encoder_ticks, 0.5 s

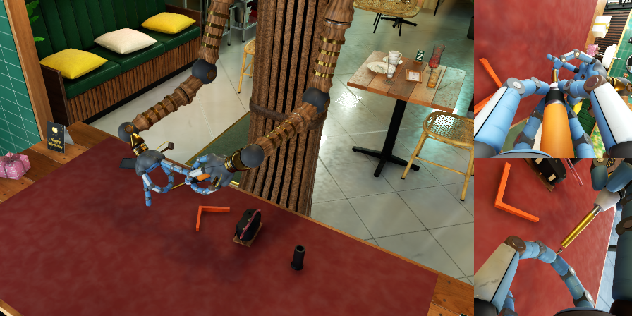R joints 1 14 17 61 46 -86 -32, 634 -150 165, 12 77 -63, 98 1 20, 0, tips 0 -7 162, 138 0 164, 0 8 162, -136 0 166. L joints -17 4 10 85 50 -74 150, 606 -45 249, 16 -77 -62, 83 -24 51, 24, tips 0 25 178, 20 -1 177, -3 -19 177, -23 -3 177. Torso joints 702. Base. Camera 1623 719 1267, -70 -40 -58, -52 85 4
2065,2204,2239,2745,2577,1071,1681,0,0,-7,162,138,0,164,0,8,162,-136,0,166,1851,2091,2162,3013,2620,1204,3756,24,0,25,178,20,-1,177,-3,-19,177,-23,-3,177,702,0,0,2048

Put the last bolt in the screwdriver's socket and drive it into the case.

2065,2203,2239,2746,2577,1070,1682,0,0,-7,162,140,0,163,0,7,162,-140,0,162,1851,2093,2161,3012,2618,1205,3757,10,1,-1,162,-11,-2,156,-2,14,154,14,3,151,702,0,0,2048
